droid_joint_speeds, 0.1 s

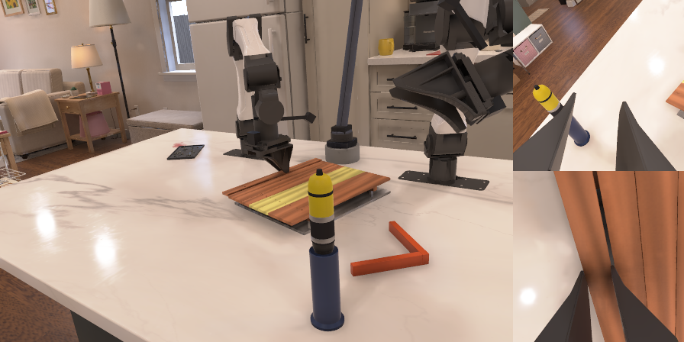R joints 47 18 99 63 90 61, 254 -35 52, 0 0 -100, 25 97 0, 23. L joints -32 15 84 58 20 84, 467 344 299, 61 -73 -31, -76 -43 -49, 40. Camera 1110 585 411, -73 -60 -32, -61 79 -10

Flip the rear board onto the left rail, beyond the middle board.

[0.00, 0.00, 0.01, -0.03, -0.01, -0.01, 0.73, 0.00, 0.00, 0.00, 0.00, 0.00, 0.00, 0.47]
